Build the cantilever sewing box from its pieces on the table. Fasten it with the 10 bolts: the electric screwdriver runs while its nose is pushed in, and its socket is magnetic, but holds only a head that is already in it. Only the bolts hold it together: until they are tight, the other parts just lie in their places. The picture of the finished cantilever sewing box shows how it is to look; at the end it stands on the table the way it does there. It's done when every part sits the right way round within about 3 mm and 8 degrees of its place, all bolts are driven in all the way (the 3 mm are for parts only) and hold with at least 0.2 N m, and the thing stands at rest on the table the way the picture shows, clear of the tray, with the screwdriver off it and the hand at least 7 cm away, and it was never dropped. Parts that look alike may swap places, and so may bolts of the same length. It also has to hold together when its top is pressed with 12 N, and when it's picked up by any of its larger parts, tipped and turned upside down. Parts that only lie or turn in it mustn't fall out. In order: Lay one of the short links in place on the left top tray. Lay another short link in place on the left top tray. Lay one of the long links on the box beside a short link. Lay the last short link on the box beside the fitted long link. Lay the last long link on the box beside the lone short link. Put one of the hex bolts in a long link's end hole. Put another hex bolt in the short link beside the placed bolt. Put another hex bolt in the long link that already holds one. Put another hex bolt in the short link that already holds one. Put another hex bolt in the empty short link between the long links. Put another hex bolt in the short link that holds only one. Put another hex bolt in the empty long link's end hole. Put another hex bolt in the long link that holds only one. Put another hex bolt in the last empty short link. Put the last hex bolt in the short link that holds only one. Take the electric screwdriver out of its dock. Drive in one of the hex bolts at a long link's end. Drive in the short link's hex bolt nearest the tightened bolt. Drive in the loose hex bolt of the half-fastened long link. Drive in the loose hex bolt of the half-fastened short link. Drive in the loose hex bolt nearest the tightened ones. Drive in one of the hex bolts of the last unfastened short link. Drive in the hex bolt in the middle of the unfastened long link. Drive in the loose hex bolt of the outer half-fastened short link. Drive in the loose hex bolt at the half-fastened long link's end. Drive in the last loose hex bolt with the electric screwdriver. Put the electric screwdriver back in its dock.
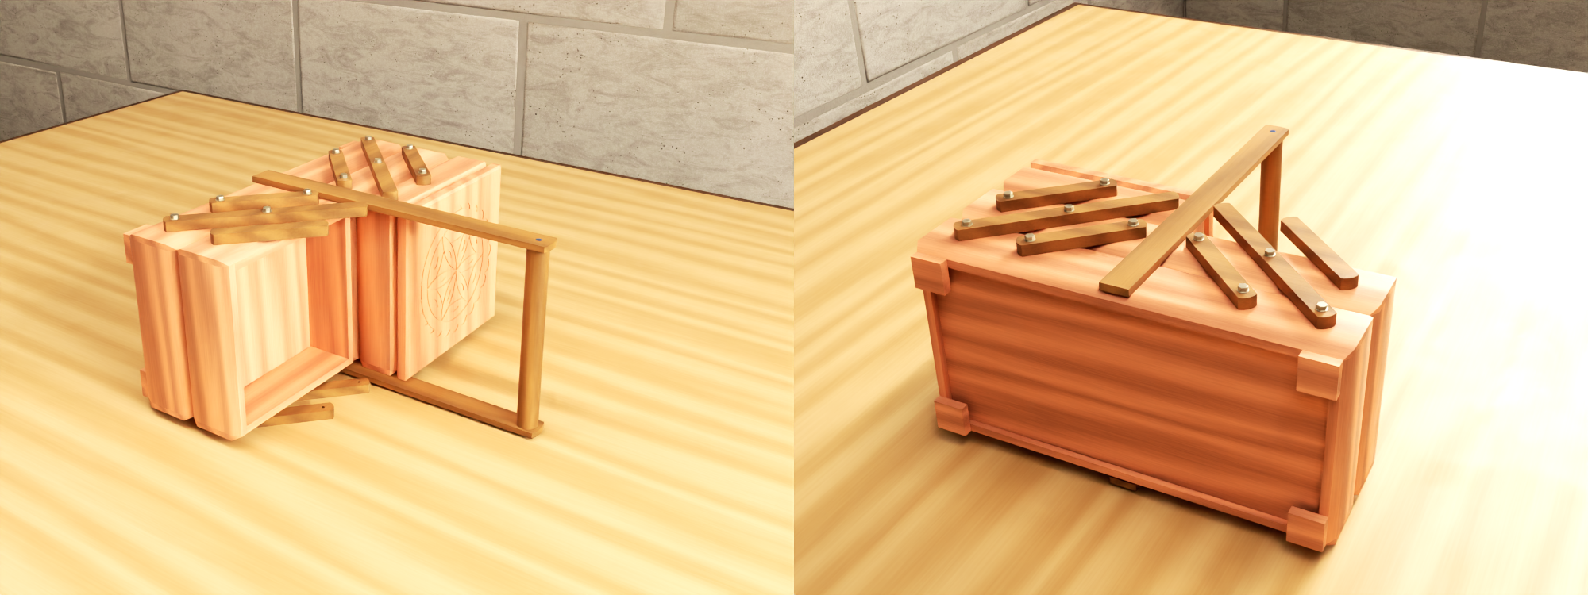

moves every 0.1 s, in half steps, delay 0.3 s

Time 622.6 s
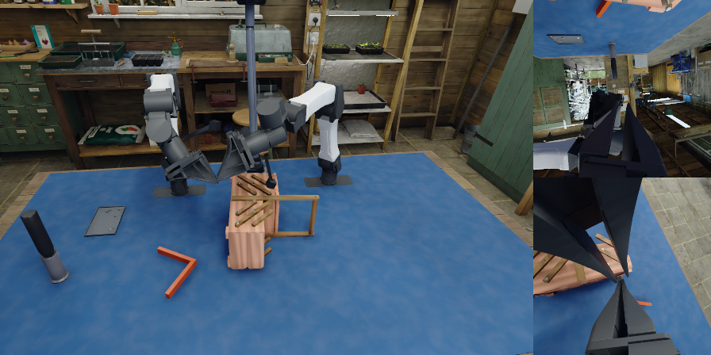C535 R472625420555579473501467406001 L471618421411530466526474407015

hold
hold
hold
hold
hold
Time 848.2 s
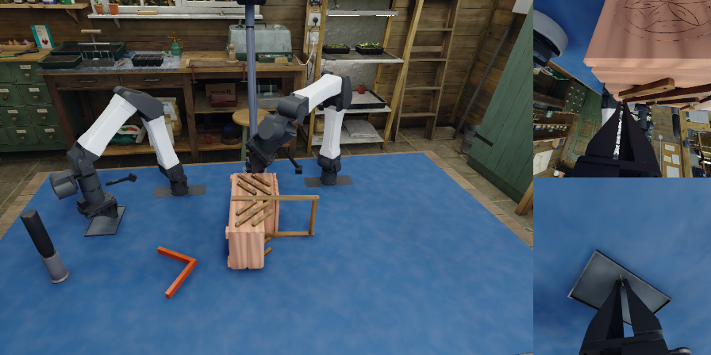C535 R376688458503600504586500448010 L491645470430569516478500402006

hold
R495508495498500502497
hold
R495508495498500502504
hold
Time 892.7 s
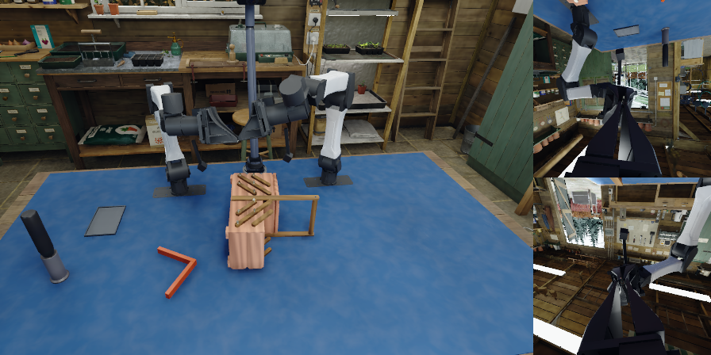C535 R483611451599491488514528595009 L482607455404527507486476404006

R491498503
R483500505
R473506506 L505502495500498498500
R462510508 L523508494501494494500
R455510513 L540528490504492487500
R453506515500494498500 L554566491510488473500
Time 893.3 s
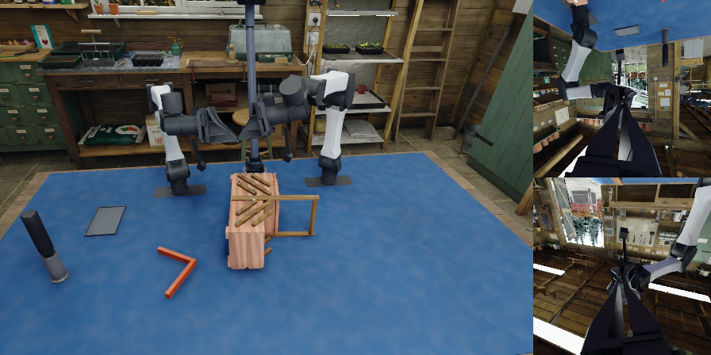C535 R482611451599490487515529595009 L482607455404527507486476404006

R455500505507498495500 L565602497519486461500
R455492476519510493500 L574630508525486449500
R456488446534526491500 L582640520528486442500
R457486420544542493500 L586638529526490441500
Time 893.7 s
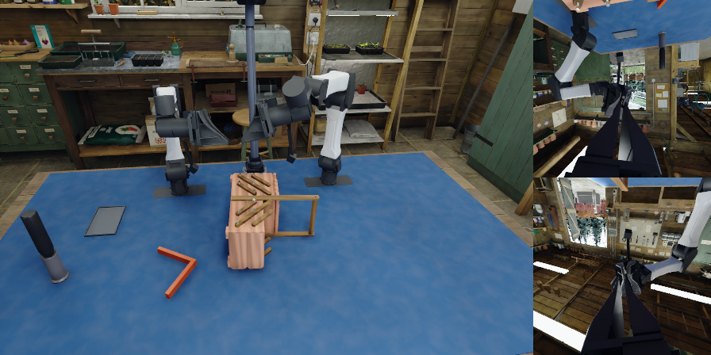C535 R477613450598490485517529594009 L485608454404529505488477403006

R454494401552554494500 L582624532521494447500
R450518386561564498500 L567604525515496460500
R442544385568570503500 L548582518507498473500
R435564392571574510500 L529558509
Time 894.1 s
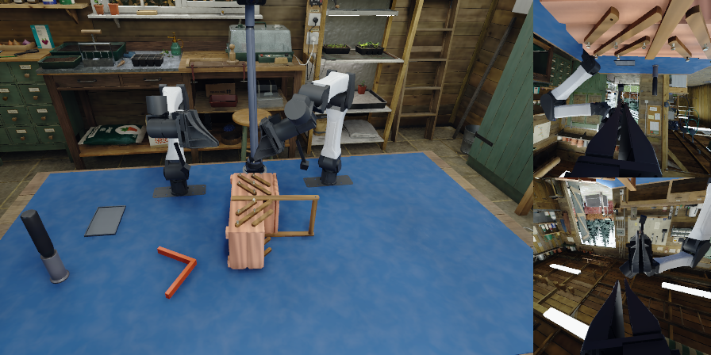C535 R469611444596489475527519595009 L495625454413550503491491401006

R426580407572574516500 L514536502497500491500
R415592425571574522500 L507522495
R406604446572574528500 L504514490
R396608469572572532500 L504512490
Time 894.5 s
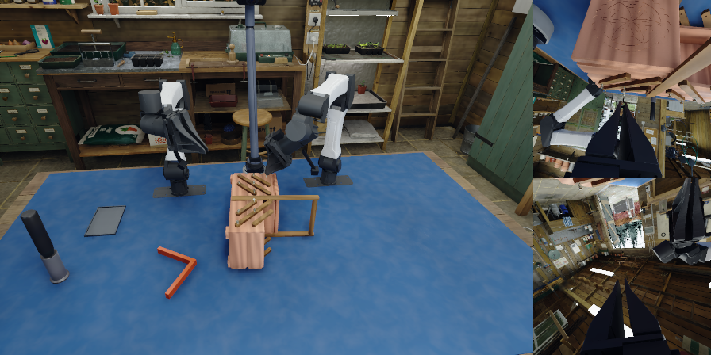C535 R463611429585498448552495585009 L503639458423563506492501400006

R390608490573570538500 L502508490
R385606511572566542500
R383598531571562546500
R382590549571556550500
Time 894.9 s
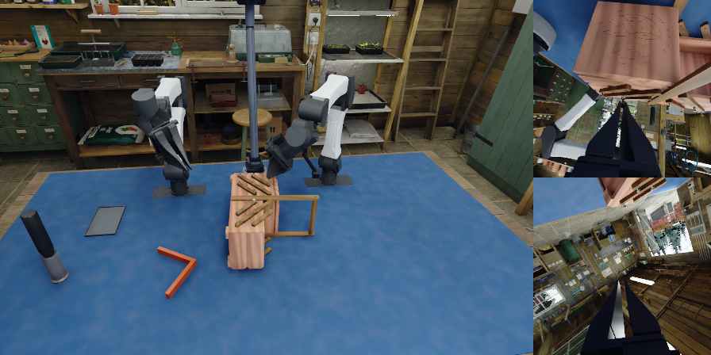C535 R452619418564523426577479560009 L504643459424564507492501400006

R387576560567550550500
R395562570561542547500
R409550570552534541500
R428538565543524533500
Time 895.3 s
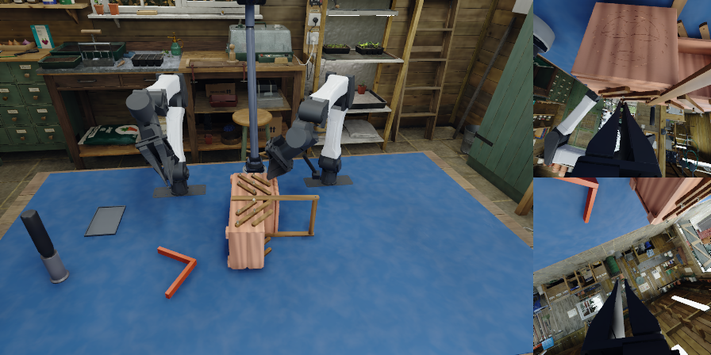C535 R440629417539550422592479533009 L504643458424564506492501400006

R448528554532516526500
R467518539523510518500
R479510527514506512500
R487506516
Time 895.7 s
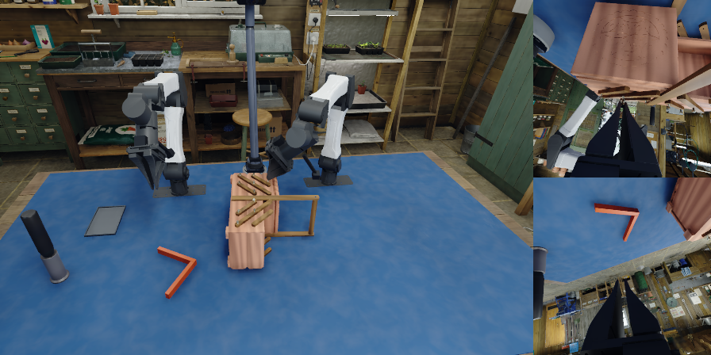C535 R426636425511575434599493509009 L504643458424564506492500400006

hold
hold
hold
hold
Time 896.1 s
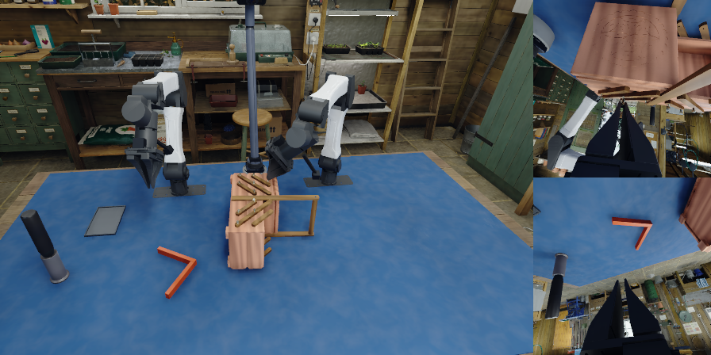C535 R423638429503580441600499505009 L504643458424564506492500400006

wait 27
L501502496
L500504498
L500506500
L498506498
hold
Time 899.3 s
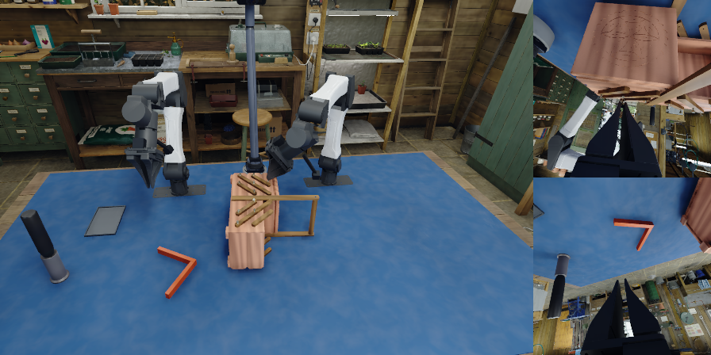C535 R423638429502581441600500504009 L504644458424564506492500400006

L499504494
L501506494
L501508494
L501508494
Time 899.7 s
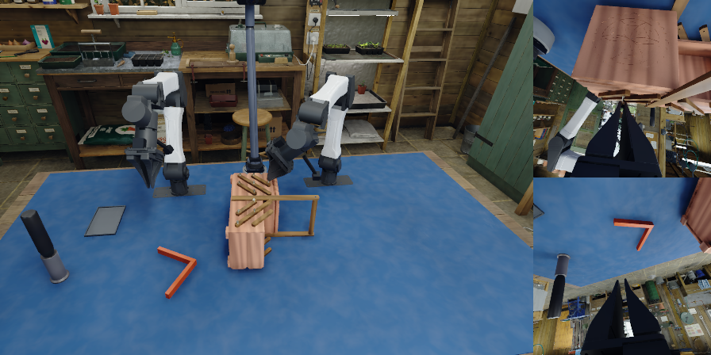C535 R423638429502581441600500504009 L504645459424564506492500400006

L499508494
hold
hold
hold
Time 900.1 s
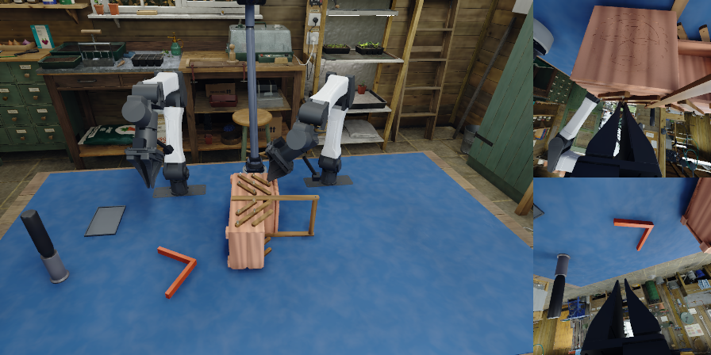C535 R422638429502581441600500504009 L504645459423564506492500400006

hold
hold
hold
hold
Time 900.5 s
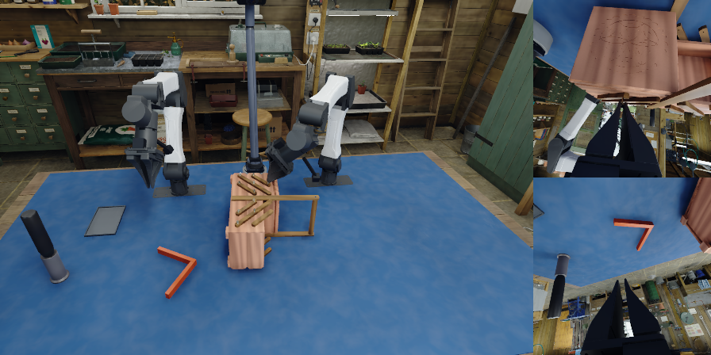C535 R423638429502581441600500504009 L504646459423564506492500400006

hold
hold
hold
hold
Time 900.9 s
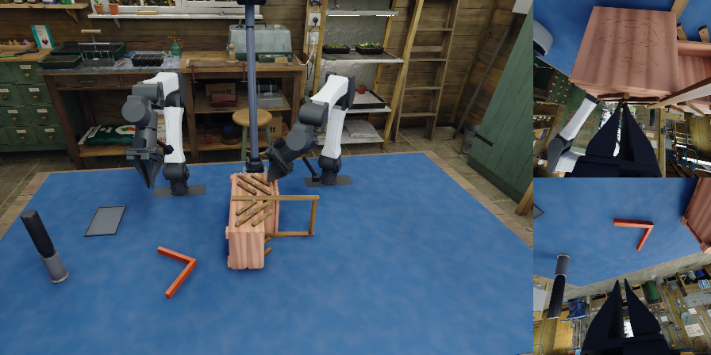C535 R423638429502581441600500504009 L504646459423564506492500400006

hold
hold
hold
hold
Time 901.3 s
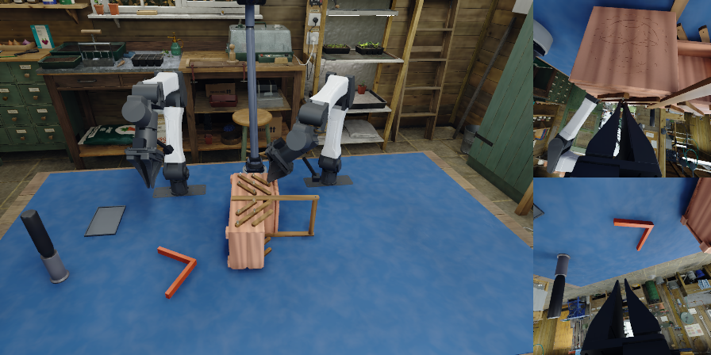C535 R423638429502581441600500504009 L504646459423564506492500400006

hold
hold
hold
hold
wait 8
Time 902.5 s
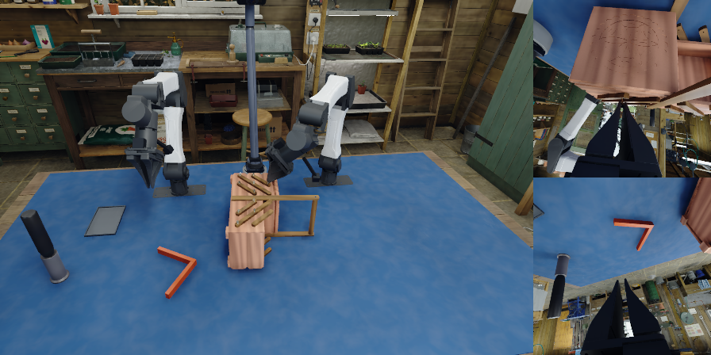C535 R423638429502581441600500504009 L504646459423564506492500400006

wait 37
R497500504502500502540
R495490503502500502540 L501504494
R492478499502502502540 L501504492
R480478476494506501523 L501508492
R465490452486510502500 L501510494
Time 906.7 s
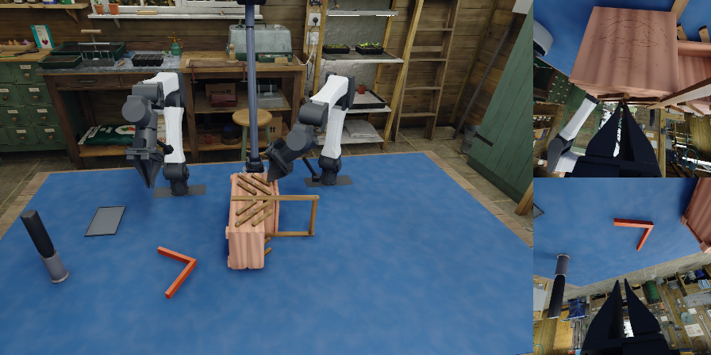C535 R423638429502581441600500504013 L504646459423564506492500400006

R445512430477516502500 L499510494
R430524409469518503500 L499508494496500499514
R413532398461520504500 L499504494496500499507
R402532395456522507500
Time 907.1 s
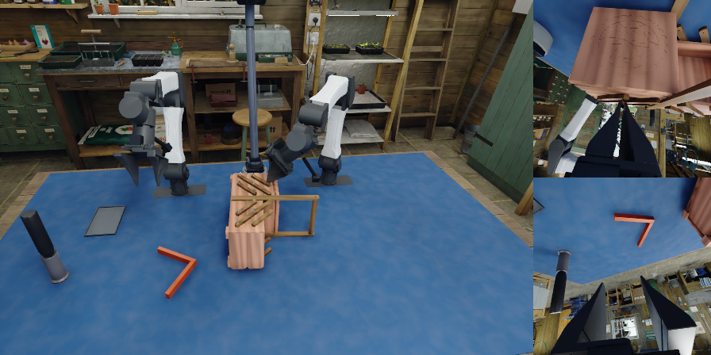C535 R420636427500580440600500501058 L504647458423564506492500400006

R391530401452522510500
R383526410449522514500 L501500496
R377522423447522516500 L503492494
R375518437446524519500 L505484495
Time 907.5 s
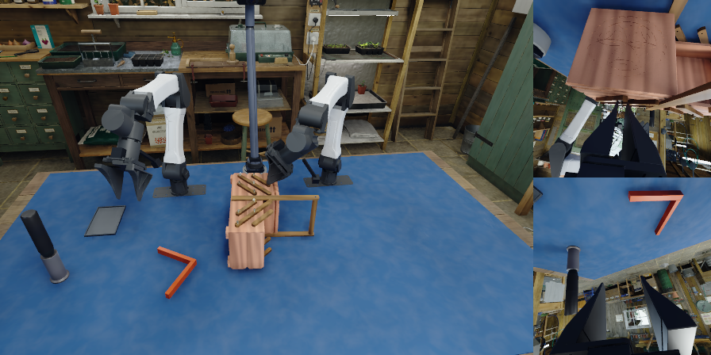C535 R408643418491574434599501489058 L504647458423564505492499400013

R373512448448524522500 L509474495
R375504457449524524500 L514466500
R384496454453520525500 L518458503505498497500
R397490448458516523500 L526452502507492493500
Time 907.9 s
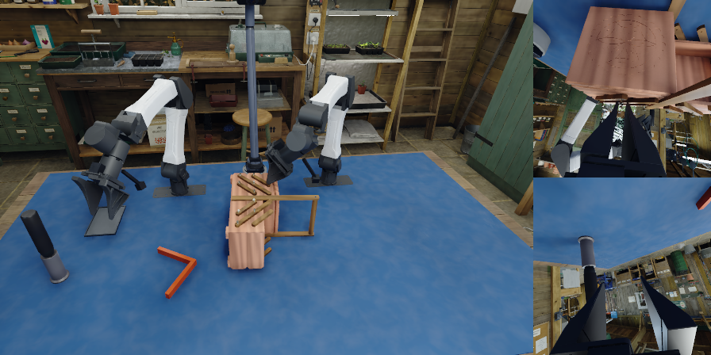C535 R393651411480564426597503476058 L504647458423564505492498400013

R417480440464510520500 L550458492512474488500
R438474435 L581472479515454482500
R459472442 L611492468518434479500
R473474453 L628502462518420477500
